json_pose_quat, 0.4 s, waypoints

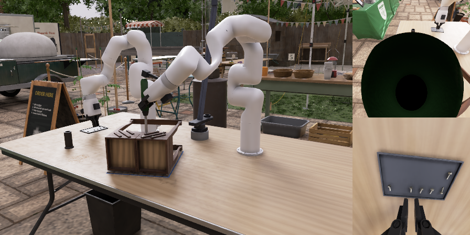R 222 -625 55, -1 19 -98, -100 -3 0, 12. L 505 72 292, 3 -77 -63, -100 -4 0, 29. Camera 1466 958 544, -77 -59 -23, -60 80 -3
{"right": {"position": [0.222, -0.625, 0.055], "rotation": [0.065, -0.713, 0.694, 0.069], "gripper": 0.012}, "left": {"position": [0.505, 0.072, 0.292], "rotation": [0.296, 0.653, -0.625, 0.308], "gripper": 0.029}}

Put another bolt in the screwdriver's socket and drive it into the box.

{"right": {"gripper": 0.011}, "left": {"position": [0.504, 0.072, 0.286], "rotation": [0.297, 0.653, -0.625, 0.308], "gripper": 0.000}}
